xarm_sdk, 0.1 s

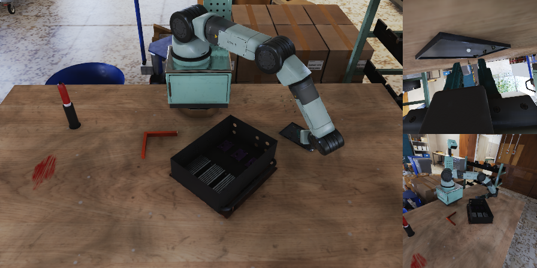R 238 409 41, -82 -3 -58, 4 -100 0, 28. Camera 1176 1 897, -74 1 -67, 1 100 0
arm.set_servo_cartesian([238.3, 409.0, 41.1, 179.9, 54.7, 2.1])
arm.set_gripper_position(250)

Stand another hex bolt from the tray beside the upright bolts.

arm.set_servo_cartesian([238.3, 408.5, 40.1, 179.9, 54.7, 2.1])
arm.set_gripper_position(106)
